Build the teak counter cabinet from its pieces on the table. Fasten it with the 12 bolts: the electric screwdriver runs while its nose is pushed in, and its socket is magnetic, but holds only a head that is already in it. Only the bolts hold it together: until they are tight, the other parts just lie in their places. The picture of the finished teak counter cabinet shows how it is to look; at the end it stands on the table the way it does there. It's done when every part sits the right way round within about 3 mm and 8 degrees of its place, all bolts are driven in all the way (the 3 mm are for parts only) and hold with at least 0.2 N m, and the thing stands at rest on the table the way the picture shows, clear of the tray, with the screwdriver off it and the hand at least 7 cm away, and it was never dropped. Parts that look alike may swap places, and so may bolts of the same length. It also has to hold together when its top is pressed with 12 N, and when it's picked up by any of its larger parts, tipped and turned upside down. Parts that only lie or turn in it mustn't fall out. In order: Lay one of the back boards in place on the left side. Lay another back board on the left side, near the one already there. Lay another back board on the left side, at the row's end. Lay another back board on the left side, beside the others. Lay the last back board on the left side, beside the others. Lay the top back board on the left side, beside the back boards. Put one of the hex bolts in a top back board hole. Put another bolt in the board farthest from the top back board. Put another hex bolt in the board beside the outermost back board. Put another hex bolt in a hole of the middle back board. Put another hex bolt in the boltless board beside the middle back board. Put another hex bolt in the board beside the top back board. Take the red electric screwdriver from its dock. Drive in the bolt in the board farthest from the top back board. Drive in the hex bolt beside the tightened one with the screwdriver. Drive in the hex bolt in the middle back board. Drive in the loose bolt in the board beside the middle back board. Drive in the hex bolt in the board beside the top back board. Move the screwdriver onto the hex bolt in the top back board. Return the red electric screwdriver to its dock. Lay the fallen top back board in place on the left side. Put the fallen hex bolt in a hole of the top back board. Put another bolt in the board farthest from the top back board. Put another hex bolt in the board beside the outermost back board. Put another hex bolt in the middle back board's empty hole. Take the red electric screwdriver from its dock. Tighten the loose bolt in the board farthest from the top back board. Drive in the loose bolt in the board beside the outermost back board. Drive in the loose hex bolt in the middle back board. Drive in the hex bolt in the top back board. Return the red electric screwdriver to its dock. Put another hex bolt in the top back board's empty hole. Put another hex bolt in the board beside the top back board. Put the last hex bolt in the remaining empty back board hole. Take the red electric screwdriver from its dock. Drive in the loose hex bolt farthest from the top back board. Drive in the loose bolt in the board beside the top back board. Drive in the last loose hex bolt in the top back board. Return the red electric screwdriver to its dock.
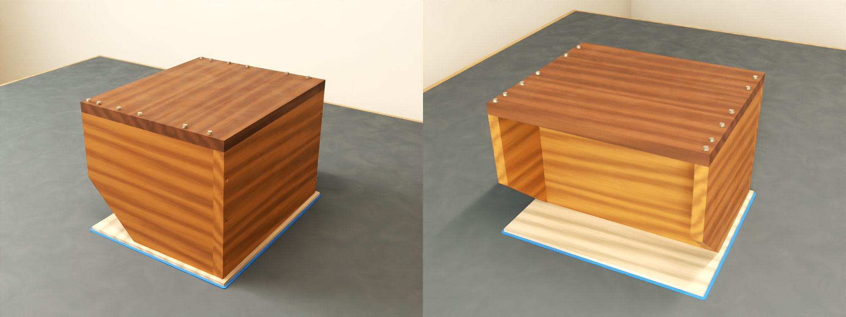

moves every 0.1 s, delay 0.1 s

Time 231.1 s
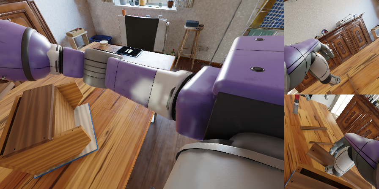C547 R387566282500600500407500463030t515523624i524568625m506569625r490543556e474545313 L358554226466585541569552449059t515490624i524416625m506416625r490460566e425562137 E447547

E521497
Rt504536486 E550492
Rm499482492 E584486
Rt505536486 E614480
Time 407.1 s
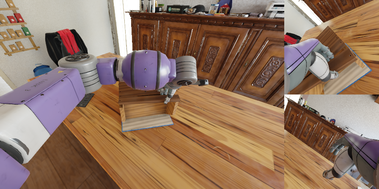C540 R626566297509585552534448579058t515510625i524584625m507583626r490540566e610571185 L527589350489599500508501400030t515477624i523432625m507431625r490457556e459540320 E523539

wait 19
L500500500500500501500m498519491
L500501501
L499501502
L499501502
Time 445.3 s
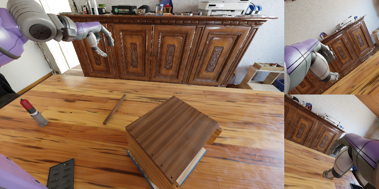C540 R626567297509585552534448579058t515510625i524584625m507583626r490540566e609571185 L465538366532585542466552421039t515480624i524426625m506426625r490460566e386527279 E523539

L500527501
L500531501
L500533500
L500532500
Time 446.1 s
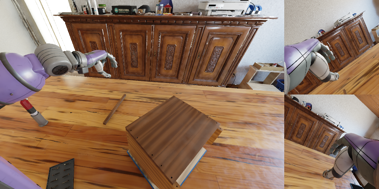C540 R626567297509585552534448579058t515510625i524584625m507583626r490540566e609571185 L465563366532585542466552421039t515480624i524426625m506426625r490460566e386547278 E523539

L500510500
L500505500
L500501500
hold
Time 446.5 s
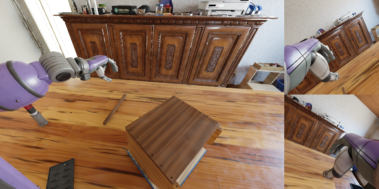C540 R626567297509585552534448579058t515510625i524584625m507583626r490540566e610571185 L465567366532585542466552421039t515480624i524426625m506426625r490460566e386551277 E523539

hold
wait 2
Re503490495
Re507479490
Re509474489
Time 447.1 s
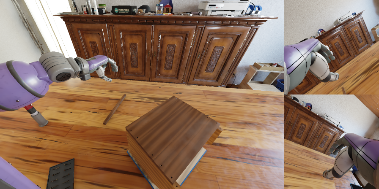C540 R626567297509585552534448579058t515510625i524584625m507583626r490540566e610569184 L465567366532585542466552421039t515480624i524426625m506426625r490460566e386551277 E523539

Re507477491
hold
hold
hold
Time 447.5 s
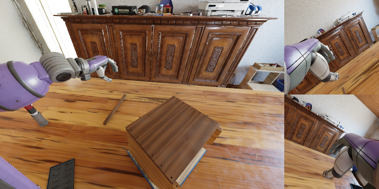C540 R626567297509585552534448579058t515510625i524584625m507583626r490540566e613561181 L465567366532585542466552421039t515480624i524426625m506426625r490460566e386551277 E523539

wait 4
B500502502
B500505507
B500509513
B500513520
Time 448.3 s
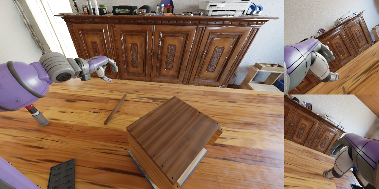C540 R626567297509585552534448579058t515510625i524584625m507583626r490540566e612561181 L465567366532585542466552421039t515480624i524426625m506426625r490460566e386551277 E523539

B500517525
B501521530
B501524535
B500527541
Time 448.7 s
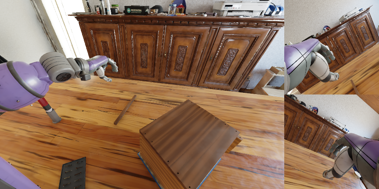C540 R626567297509585552534448579058t515510625i524584625m507583626r490540566e613561181 L465567366532585542466552421039t515480624i524426625m506426625r490460566e386551277 E523539

B499529544
B499532547
B500534549
B500535552
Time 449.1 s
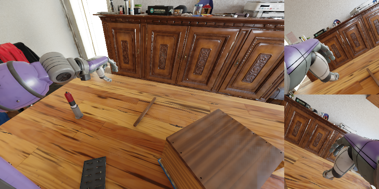C540 R626567297509585552534448579058t515510625i524584625m507583626r490540566e613561181 L465567366532585542466552421039t515480624i524426625m506426625r490460566e386551277 E523539

B500536554
B499537555
B499538555
B499537555
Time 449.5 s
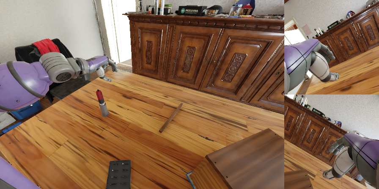C540 R626567297509585552534448579058t515510625i524584625m507583626r490540566e611561184 L465567366532585542466552421039t515480624i524426625m506426625r490460566e383551275 E523539

B500537555
B500536553
B500534550
B499532548
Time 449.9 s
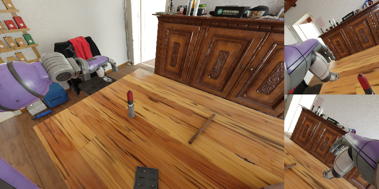C540 R626567297509585552534448579058t515510625i524584625m507583626r490540566e613561181 L465567366532585542466552421039t515480624i524426625m506426625r490460566e386551277 E523539

B499531546
B500528542
B501525537
B500522533
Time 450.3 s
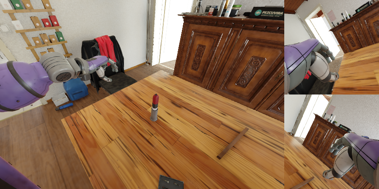C540 R626567297509585552534448579058t515510625i524584625m507583626r490540566e613561181 L465567366532585542466552421039t515480624i524426625m506426625r490460566e387551277 E523539

B500518527
B500515522
B500510515
B500506509
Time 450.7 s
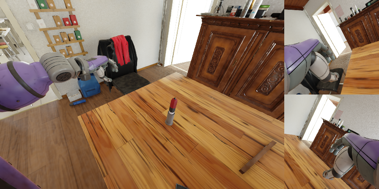C540 R626567297509585552534448579058t515510625i524584625m507583626r490540566e613561181 L465567366532585542466552421039t515480624i524426625m506426625r490460566e387551277 E523539

hold
hold
hold
hold
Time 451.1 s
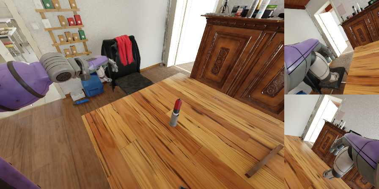C540 R626567297509585552534448579058t515510625i524584625m507583626r490540566e613561181 L465567366532585542466552421039t515480624i524426625m506426625r490460566e386551277 E523539

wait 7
E499501
E486501
E461502
E428504
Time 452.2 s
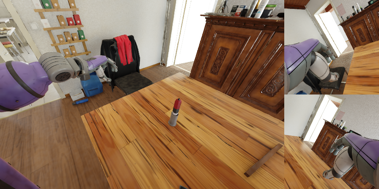C540 R625567298508585552533448579058t515510625i524584625m507583626r490540566e613561182 L463567366531585543467552421039t515480624i524426625m506426625r490460566e386551275 E523539

E397505
E372507
E358507
E355508
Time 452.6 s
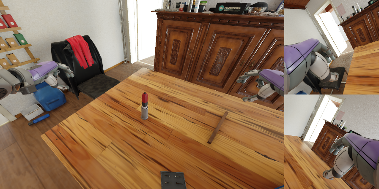C541 R589566340488585551500448586058t515510625i524584625m507583626r490540566e622560228 L414566342513585551500552414039t515480624i524426625m506426625r490460566e376551229 E501540

E364507
E385506
E416504
E451503
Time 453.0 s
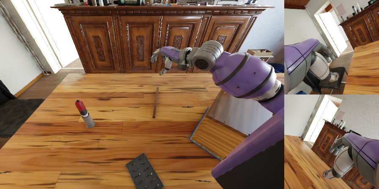C543 R511566371461585536452448571058t515510625i524584625m507583626r490540566e601560297 L365566273482585550548552429039t515480624i524426625m506426625r490460566e397550159 E466542

hold
hold
hold
hold
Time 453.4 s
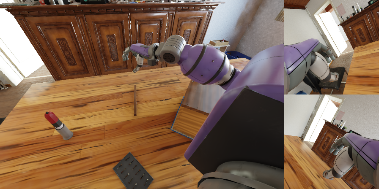C543 R486566370456585529441448562058t515510625i524584625m507583626r490540566e588560313 L359566250474585546559552438039t515480624i524426625m506426625r490460566e410550143 E457543

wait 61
R500502501501500500500t500504500i500495500m500495500
R501506505503499499500t500510500
R502514509505498499500t500504500i500495500m500495500
R503524513509496498500t500504500i500495500m500495500
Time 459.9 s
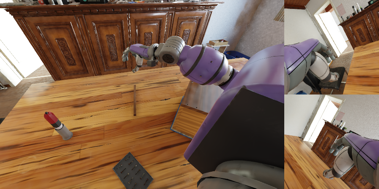C544 R486567371456585530440447560051t515514625i524580625m507580626r490540566e588560313 L359566250474585546559552438039t515480624i524426625m506426625r490460566e411550142 E457543

R503532514511493496500t500503500i500495500m500495500
R501538512510491494500t500503499i500499500m500498499
R499541507509489492500t501514497i499494499m500494498r500501498
R497541502507488489500t502523494i499489498m499489496r500500497
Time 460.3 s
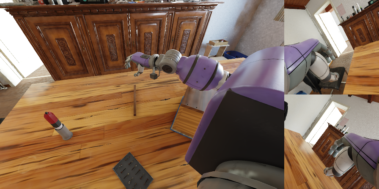C544 R487580377457582538432444546041t515519624i524575625m507574625r490540566e589561311 L359565250474585546559552438039t515480624i524426625m506426625r490460566e410550142 E457543

R497542500503487487500m499490497r500500497
R498543500499486485500t499490502i501504501m500505502r500500502e488486516
R500542501497485484500e483506511
R499540502495484484500
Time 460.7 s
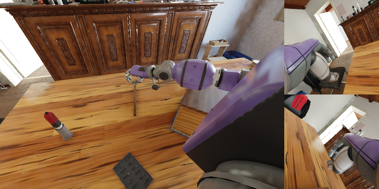C543 R486598378466587535415456528015t516537620i523567624m506566623r490540564e586554317 L359565250474585546559552438039t515480624i524426625m506426625r490460566e411550142 E457543

R498534505492485485500
R499532509490486485500
R500529513489486485500
R501525516489487485500
